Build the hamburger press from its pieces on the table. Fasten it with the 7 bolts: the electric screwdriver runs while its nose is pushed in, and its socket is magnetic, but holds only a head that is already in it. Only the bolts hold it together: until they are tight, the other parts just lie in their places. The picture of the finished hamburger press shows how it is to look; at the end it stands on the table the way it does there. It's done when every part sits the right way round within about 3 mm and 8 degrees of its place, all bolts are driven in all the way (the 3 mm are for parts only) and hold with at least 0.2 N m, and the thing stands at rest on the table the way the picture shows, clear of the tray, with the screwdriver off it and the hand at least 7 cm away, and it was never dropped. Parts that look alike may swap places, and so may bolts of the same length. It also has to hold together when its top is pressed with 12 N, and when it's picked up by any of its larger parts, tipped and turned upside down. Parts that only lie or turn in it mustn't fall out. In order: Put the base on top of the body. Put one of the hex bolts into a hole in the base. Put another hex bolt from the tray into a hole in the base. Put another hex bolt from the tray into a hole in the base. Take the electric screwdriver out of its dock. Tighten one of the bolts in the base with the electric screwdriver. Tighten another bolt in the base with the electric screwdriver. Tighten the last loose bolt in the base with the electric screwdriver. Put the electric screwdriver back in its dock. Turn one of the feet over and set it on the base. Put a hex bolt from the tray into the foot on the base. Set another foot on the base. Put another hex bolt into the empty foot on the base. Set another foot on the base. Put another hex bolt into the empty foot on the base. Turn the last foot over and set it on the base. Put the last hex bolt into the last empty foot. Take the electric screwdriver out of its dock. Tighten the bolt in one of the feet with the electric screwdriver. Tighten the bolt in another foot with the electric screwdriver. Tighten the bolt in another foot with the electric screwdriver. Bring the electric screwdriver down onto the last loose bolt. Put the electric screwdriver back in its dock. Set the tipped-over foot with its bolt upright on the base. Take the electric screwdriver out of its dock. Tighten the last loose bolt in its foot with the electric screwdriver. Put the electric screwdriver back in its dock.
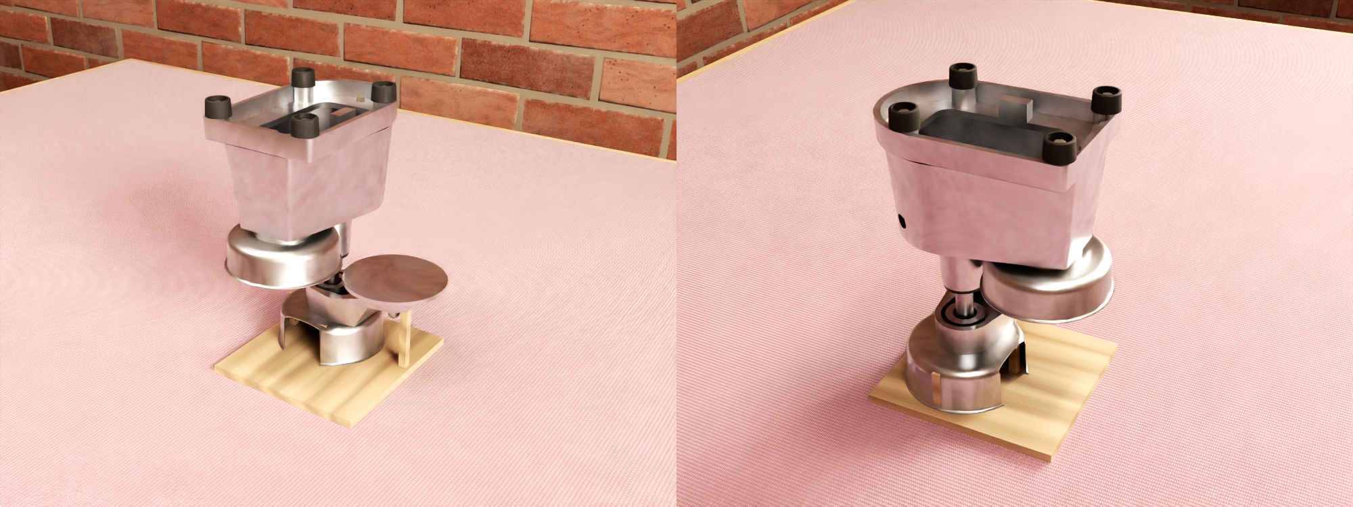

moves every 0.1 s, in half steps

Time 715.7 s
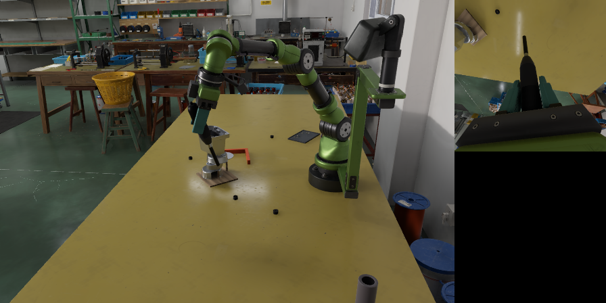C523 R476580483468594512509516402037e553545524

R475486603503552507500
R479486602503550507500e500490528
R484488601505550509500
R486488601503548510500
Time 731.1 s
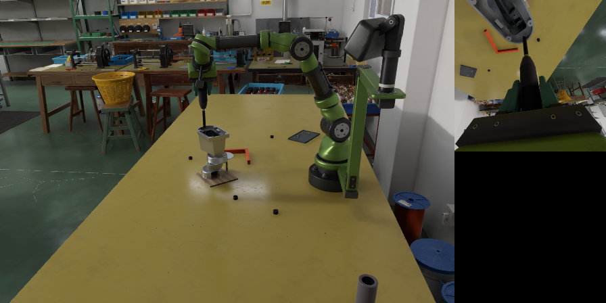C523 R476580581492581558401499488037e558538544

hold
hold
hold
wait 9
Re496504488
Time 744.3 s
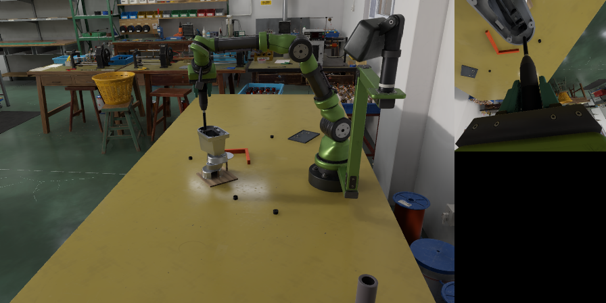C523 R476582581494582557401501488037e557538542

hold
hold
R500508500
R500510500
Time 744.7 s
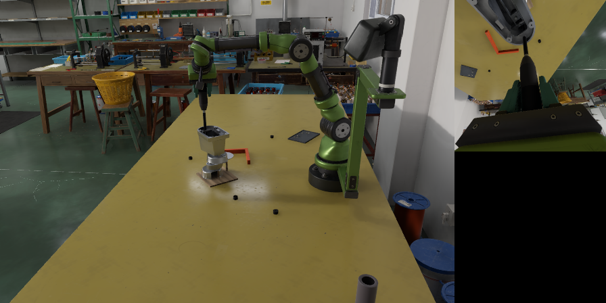C523 R476582581494582557401500488037e557538542

hold
hold
hold
hold
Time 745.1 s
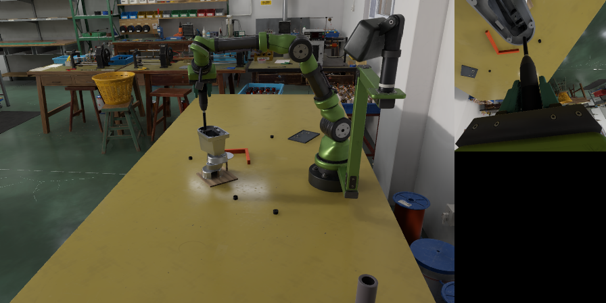C523 R476582581494582557401501488037e557538542

hold
hold
hold
hold
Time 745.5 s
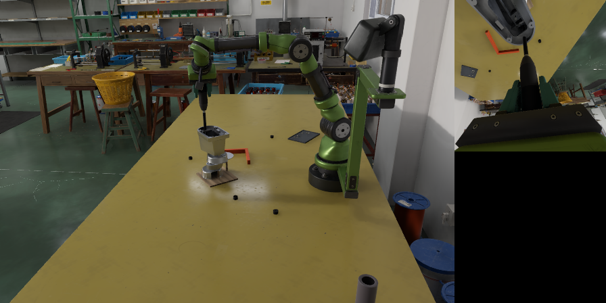C523 R476582581494582557401501488037e557538542

hold
hold
hold
hold
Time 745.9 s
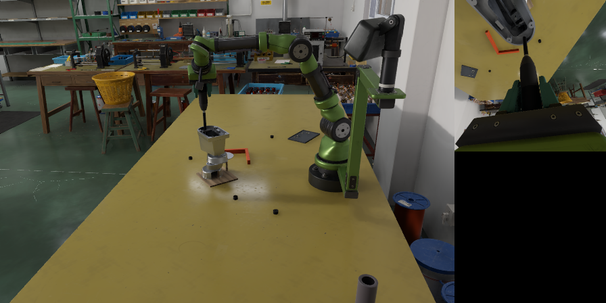C523 R476582581494582557401501488037e557538542

hold
hold
hold
hold
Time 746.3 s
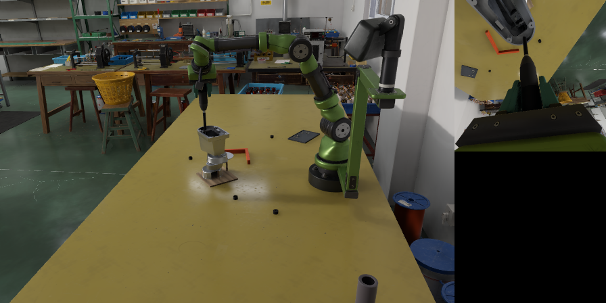C523 R476582581494582557401501488037e557538542

hold
hold
hold
hold
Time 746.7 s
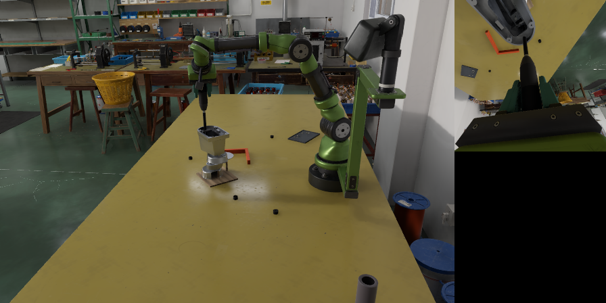C523 R476582581494582557401501488037e557538542

hold
hold
hold
hold
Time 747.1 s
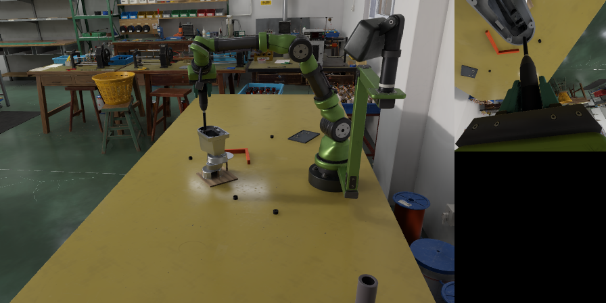C523 R476582581494582557401501488037e557538542

hold
hold
hold
hold
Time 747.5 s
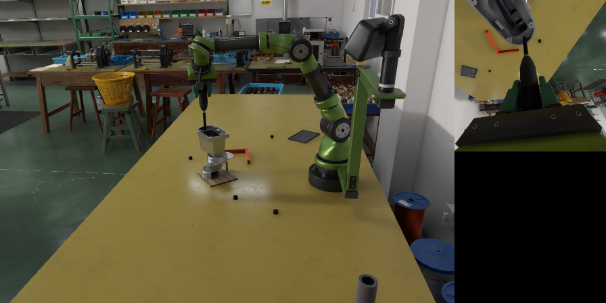C523 R476582581494582557401501488037e557538542

hold
hold
hold
hold
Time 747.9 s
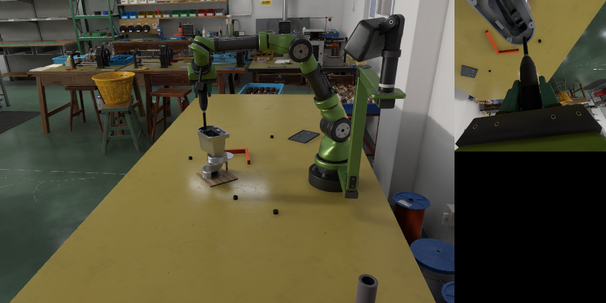C523 R476582581494582557401501488037e557538542

hold
hold
hold
hold
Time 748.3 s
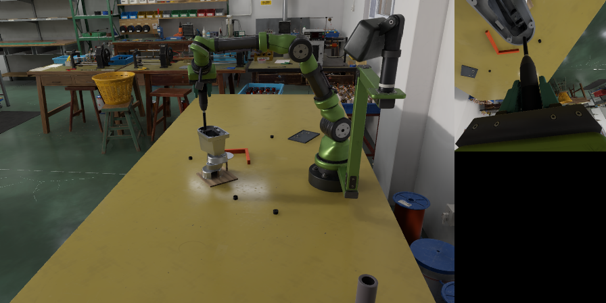C523 R476582581494582557401501488037e557538542

hold
hold
hold
hold
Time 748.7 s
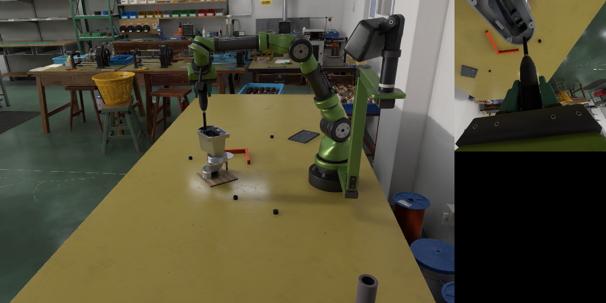C523 R476582581494582557401501488037e557538542

hold
hold
hold
hold
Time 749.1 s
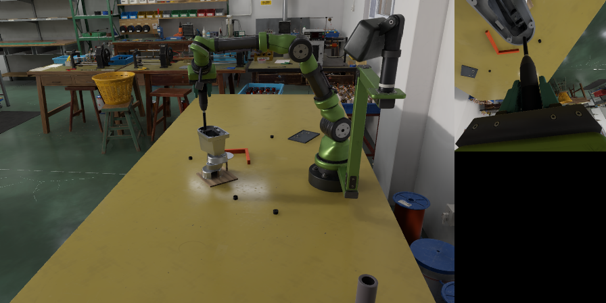C523 R476582581494582557401501488037e557538542

hold
hold
hold
hold
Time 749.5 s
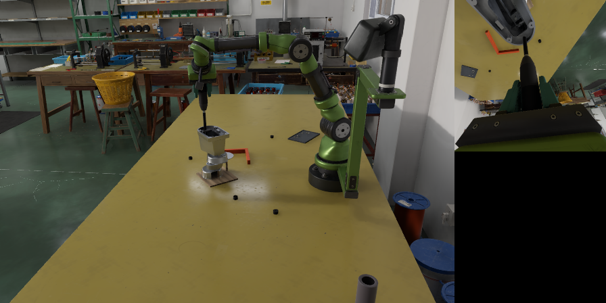C523 R476582581494582557401501488037e557538542

hold
hold
hold
hold
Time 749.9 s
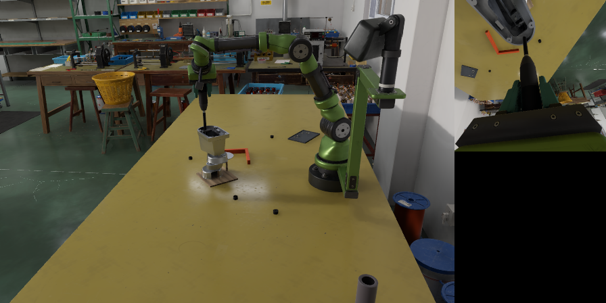C523 R476582581494582557401501488037e557538542

hold
R500506500
hold
R500504500500496500500
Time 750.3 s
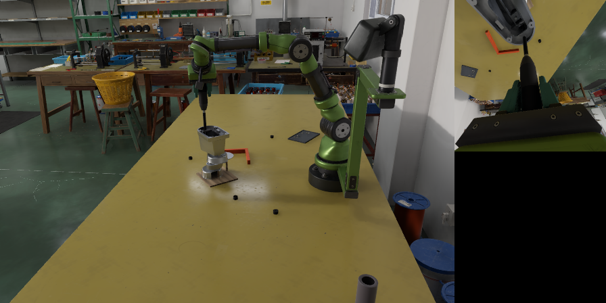C523 R476582581494582557401501488037e557538542

R500500500500494500500
R498498501500494500500
R497496500500494500500
R500492500
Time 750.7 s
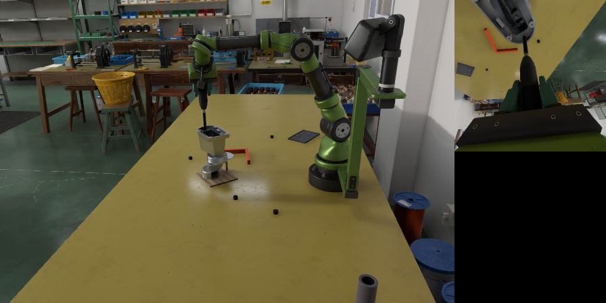C523 R476581581491582557401501484037e558538542

R500488500498498501500
R500480500
R500478500
R505474496
